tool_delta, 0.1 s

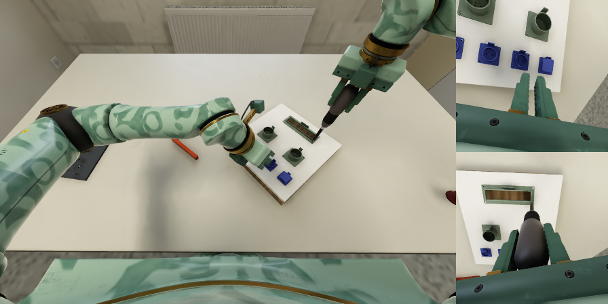R 296 301 337, 0 100 0, 82 0 -57, 34. L 100 396 223, 57 82 10, 55 -29 -78, 9. Base. Head 0 58. Camera 511, 0 85 53, 100 0 0

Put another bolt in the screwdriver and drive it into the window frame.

R500500499500500500466 L474463470504494471501 B500500500
